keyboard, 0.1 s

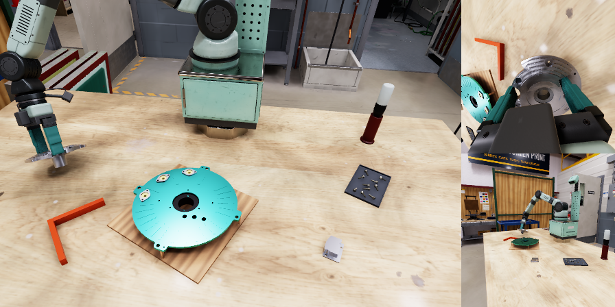R -482 511 636, 22 88 -41, -77 42 48, 90. Camera 600, 2 62 78, 100 -3 0

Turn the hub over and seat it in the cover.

> d13 r3 s4 q4 j1 x12
